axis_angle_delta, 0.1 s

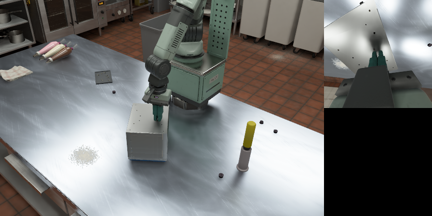R 394 125 164, 2 1 -100, -41 91 0, 6. Camera 1136 790 892, -62 -54 -57, -66 75 0

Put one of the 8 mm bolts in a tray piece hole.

position: -0.2 0.4 -0.2; rotation: 0.00 0.00 -1.00 23.0; gripper: 0.0
